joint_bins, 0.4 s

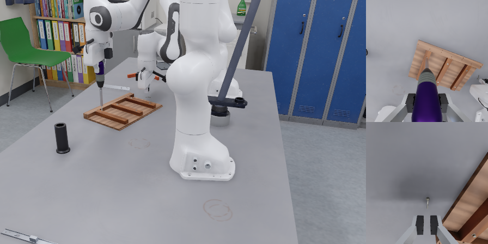R joints 27 13 2 160 -2 6 30, 375 -179 42, 0 0 -100, -2 100 0, 10. L joints 15 2 16 135 0 44 31, 491 100 221, -1 0 -100, 0 -100 0, 35. Camera -71 1325 632, 15 -89 -44, -98 -19 5

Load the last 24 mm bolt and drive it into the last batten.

128 128 128 128 128 128 128 31 128 131 128 129 127 124 129 1
